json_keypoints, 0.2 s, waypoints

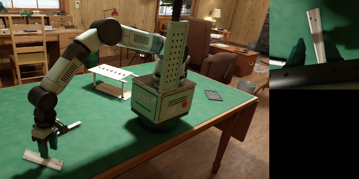R -1 578 821, 0 0 -100, -57 82 0, 42. Camera -661 738 1392, 69 -58 -42, -61 -79 8
{"arm": {"points": [-1.7, 578.5, 941.4, 16.3, 552.8, 821.5, -18.8, 603.7, 821.3]}}

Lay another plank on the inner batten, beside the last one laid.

{"arm": {"points": [-1.7, 578.1, 926.4, 14.0, 556.0, 806.5, -16.5, 600.5, 806.4]}}
